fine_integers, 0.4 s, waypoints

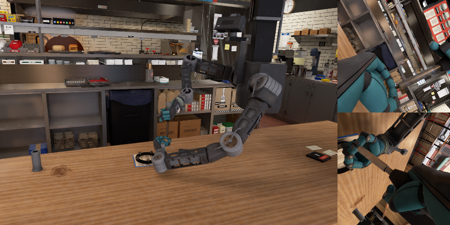R 567 106 244, 97 3 -25, -11 93 -35, 0, tips 36 64 102, 20 36 71, 6 38 70, -9 34 66. L 500 97 117, -65 -74 19, -75 66 0, 0, tips 18 -41 105, 19 -54 107, 7 -45 63, -10 -43 55. Base. Camera 564 1396 623, -5 -96 -27, -100 4 3
56742,10633,24412,-3590,17895,-2420,0,3634,6419,10221,1975,3630,7099,554,3768,7019,-942,3417,6602,49981,9671,11734,5830,-12936,7100,0,1798,-4076,10526,1925,-5448,10704,660,-4457,6269,-996,-4304,5537,0,0,0

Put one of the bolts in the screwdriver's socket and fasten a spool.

56662,11125,24379,-4343,17780,-1888,0,3303,7406,9644,2079,4427,5195,667,4275,5021,-891,4220,4605,50018,9682,11781,5825,-12938,7108,4,1947,-4771,10281,2273,-4100,9454,659,-4461,6316,-996,-4304,5637,-4,11,1
